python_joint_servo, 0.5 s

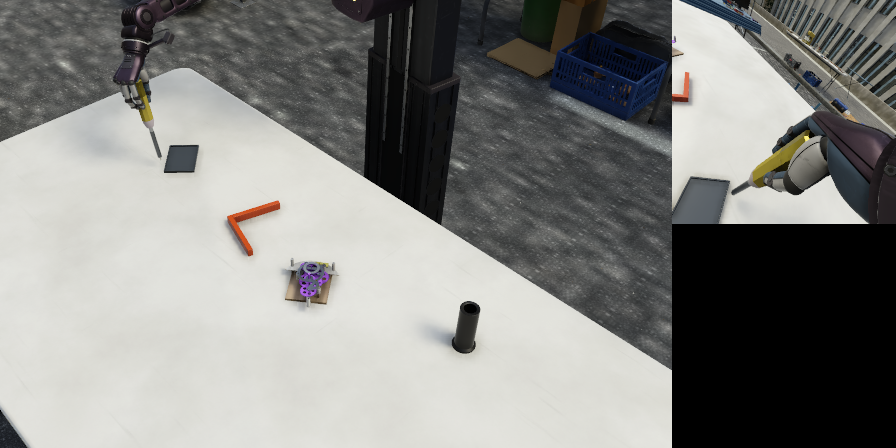R joints 49 43 -52 72 83 -51 -19, 587 -200 194, -4 19 -98, 83 55 8, 21, tips 14 14 104, 20 47 105, 5 49 105, -8 37 47, -18 35 43. Torso joints 773. Base. Camera 1107 1311 1164, -44 -60 -66, -81 59 1
arm.servo_j([0.863, 0.758, -0.902, 1.262, 1.447, -0.894, -0.330])
arm.gripper.move(0.021)
arm.move_thumb(0.014, 0.014, 0.104)
arm.move_index(0.020, 0.047, 0.105)
arm.move_middle(0.005, 0.049, 0.105)
arm.move_ring(-0.008, 0.037, 0.047)
arm.move_little(-0.018, 0.035, 0.043)
torso.move(0.773)
base.move(0.000, 0.000, 0.000)

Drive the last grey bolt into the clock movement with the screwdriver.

arm.servo_j([0.859, 0.759, -0.922, 1.329, 1.432, -0.906, -0.494])
arm.gripper.move(0.006)
arm.move_thumb(0.013, 0.025, 0.102)
arm.move_index(0.019, 0.043, 0.104)
arm.move_middle(0.005, 0.042, 0.102)
